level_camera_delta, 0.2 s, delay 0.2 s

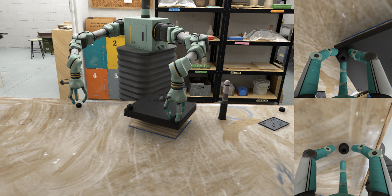R -426 596 1414, 0 100 0, 54 0 84, 50, tips 0 -33 147, 29 17 146, -28 17 147. L 145 523 1049, 1 100 0, -93 0 38, 29, tips 0 23 147, 20 -11 146, -20 -10 146. Base. Camera 641, 0 38 93, 100 -1 0

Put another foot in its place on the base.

R500524502500500500501t500500500i500500500m500500500 L500500500500500500511t500507500i506496500m494496500 B500500500
